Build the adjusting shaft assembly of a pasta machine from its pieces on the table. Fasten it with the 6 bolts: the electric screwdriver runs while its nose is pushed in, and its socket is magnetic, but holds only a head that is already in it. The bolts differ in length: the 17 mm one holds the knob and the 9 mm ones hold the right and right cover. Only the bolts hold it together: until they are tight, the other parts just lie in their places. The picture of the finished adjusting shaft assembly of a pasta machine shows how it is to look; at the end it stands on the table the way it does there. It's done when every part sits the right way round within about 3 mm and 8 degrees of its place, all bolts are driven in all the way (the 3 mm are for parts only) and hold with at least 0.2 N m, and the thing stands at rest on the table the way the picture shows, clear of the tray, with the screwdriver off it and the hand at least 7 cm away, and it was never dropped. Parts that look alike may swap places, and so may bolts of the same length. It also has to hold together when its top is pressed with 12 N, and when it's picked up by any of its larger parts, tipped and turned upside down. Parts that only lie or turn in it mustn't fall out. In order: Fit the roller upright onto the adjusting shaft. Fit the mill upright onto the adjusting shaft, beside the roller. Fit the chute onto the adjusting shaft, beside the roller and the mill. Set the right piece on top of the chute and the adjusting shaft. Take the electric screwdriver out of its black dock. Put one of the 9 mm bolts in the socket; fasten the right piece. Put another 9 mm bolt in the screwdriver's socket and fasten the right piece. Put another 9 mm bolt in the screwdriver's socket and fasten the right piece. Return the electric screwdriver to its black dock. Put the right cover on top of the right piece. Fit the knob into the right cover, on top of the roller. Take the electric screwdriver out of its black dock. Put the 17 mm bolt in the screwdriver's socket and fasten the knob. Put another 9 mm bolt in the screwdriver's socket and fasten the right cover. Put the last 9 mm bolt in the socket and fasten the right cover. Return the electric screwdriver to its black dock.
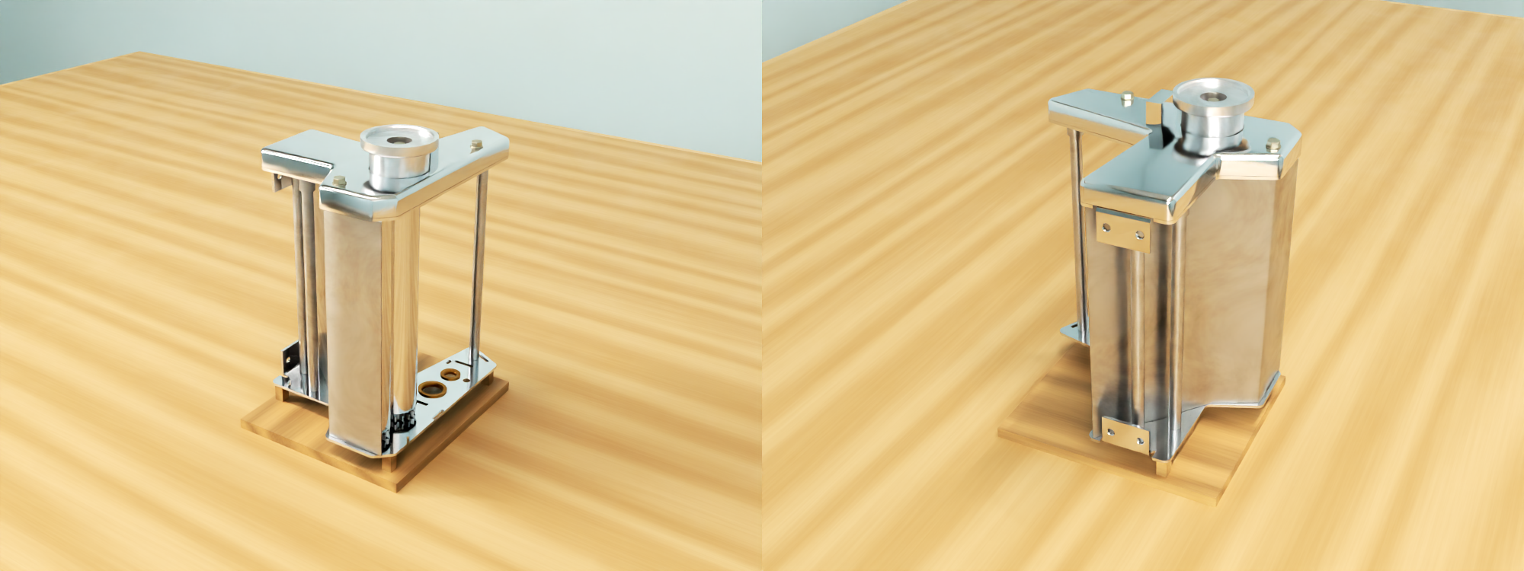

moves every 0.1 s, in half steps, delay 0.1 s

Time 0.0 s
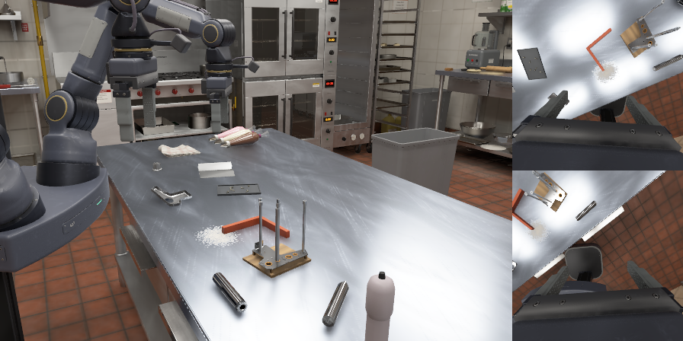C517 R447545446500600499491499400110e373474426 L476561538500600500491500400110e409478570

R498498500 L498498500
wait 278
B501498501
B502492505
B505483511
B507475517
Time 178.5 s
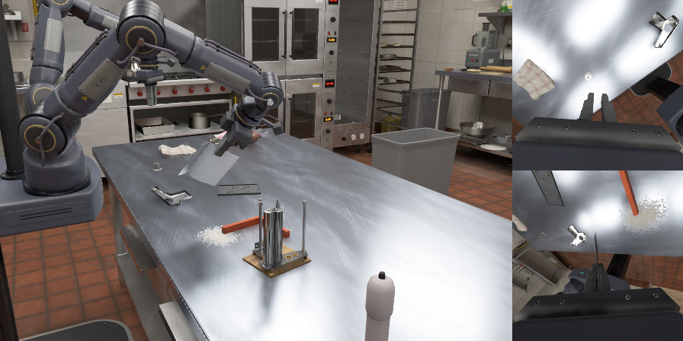C517 R474578536445576536511549413000e441499488 L402566668501600500468500405013e338477633

R523484460508472471500
R523484460506472474500
R523484460504472474500
R521482460504470474500
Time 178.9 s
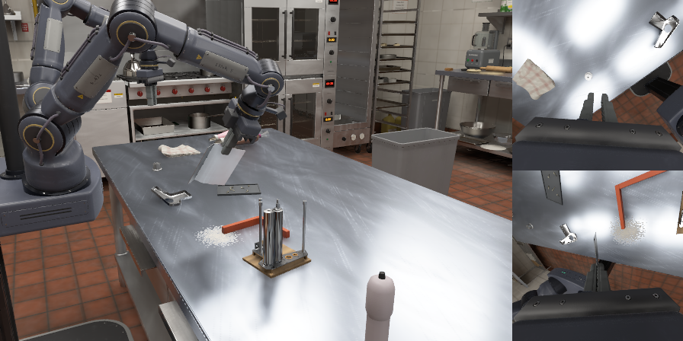C517 R480575527456585529541547422000e437496484 L402567668501600500468500405013e338477633

R521484460504470476500
R523482458502470476500
R525482458502468476500
R525482456500468476500
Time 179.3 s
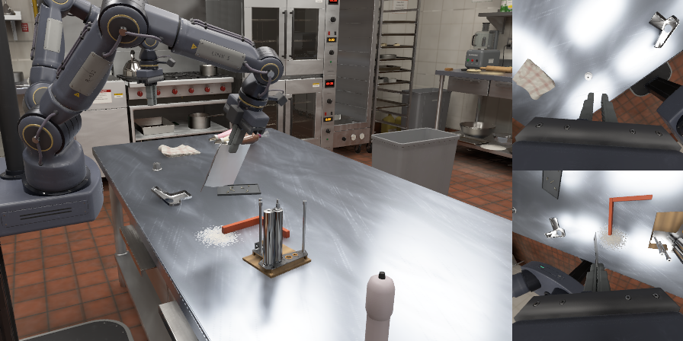C517 R484572520465591523562541433000e435494483 L402567667501600500468500405013e338477633

R525484456501468478500
R525482456499468478500
R525480456499468478500
R527480454497466478500
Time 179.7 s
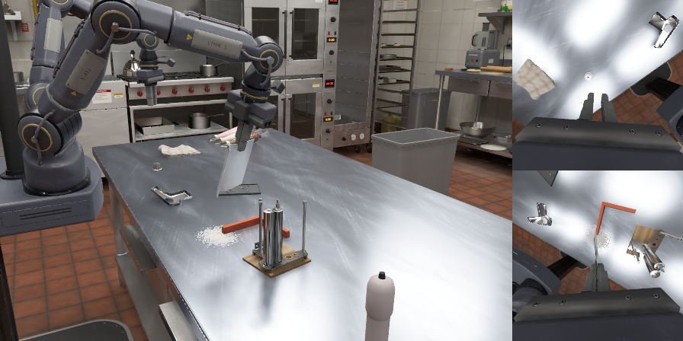C517 R490569511475596515581529449000e432492481 L402566667501600500468500405013e338477633

R527480452497466480500
R529480452497468480500
R529478450495468480500
R530478446493466480500
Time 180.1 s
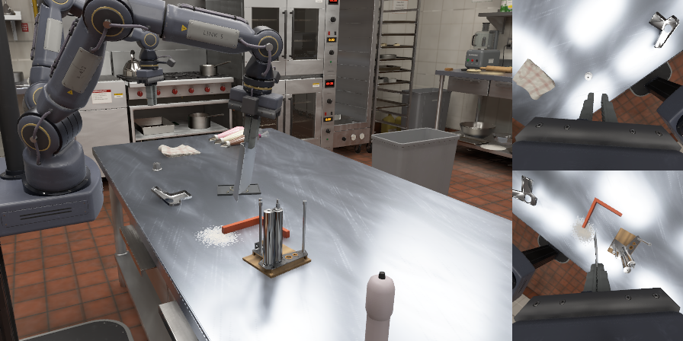C517 R497564500488599507595514473000e428491479 L402566667501600500468500405013e339477633

R530478446493468482500
R529484448493472486500
R523492458493478488500
R514508473495488492500
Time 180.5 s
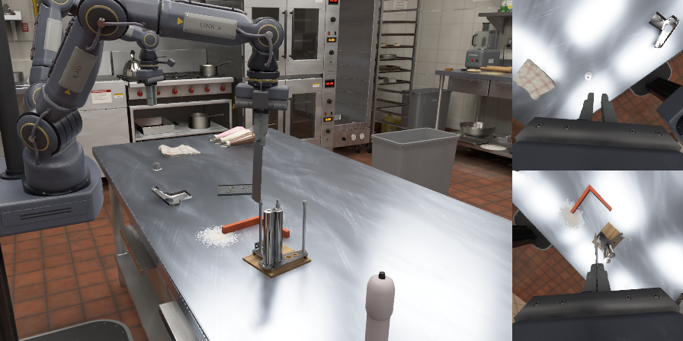C517 R502561490496600501600504491000e427491477 L402566667501600500468500405013e339477633

R505516486498494496500
R500512494
hold
R498498500
